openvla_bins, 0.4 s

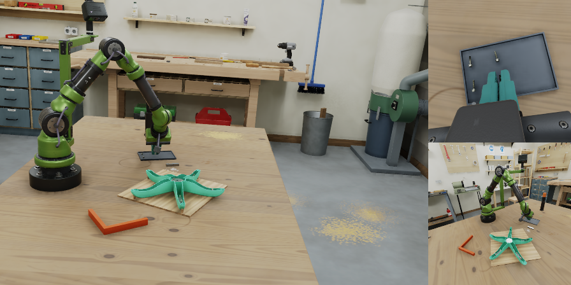R -242 32 1810, -22 57 79, 96 -2 28, 6. Camera 626, 7 -95 -30

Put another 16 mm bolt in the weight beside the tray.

140 113 119 82 128 115 1
